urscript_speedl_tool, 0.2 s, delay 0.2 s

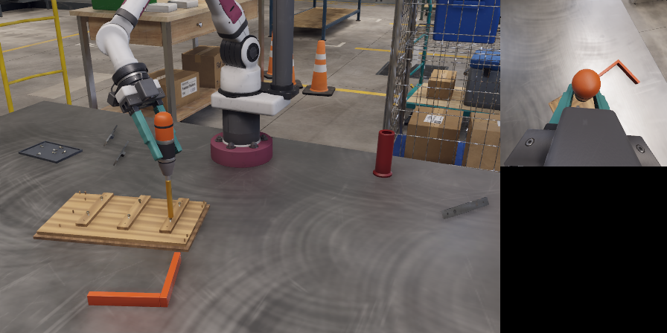R -163 377 913, 43 79 -44, -71 0 -70, 35. Camera 1318, 0 41 91, 100 1 0

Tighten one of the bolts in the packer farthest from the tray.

speedl(in_tool([-0.007, -0.003, 0.002, 0.00, 0.00, 0.00]), a=5)
rq_move(255)
